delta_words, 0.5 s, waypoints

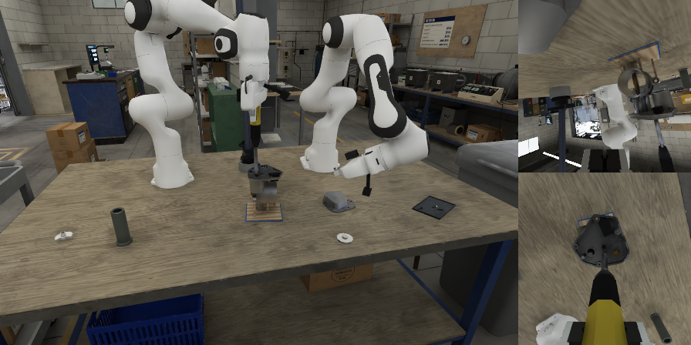R -14 205 915, 1 100 0, -21 0 -98, 30. L 271 405 928, -81 48 34, -46 -17 -87, 3. Camera 1325, 0 40 92, 100 1 0

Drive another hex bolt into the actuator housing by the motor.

R down 4 away 1 tipaway 0 close 30 L left 95 up 31 near 6 tipaway 15 ccw 4 tipleft 10 close 3
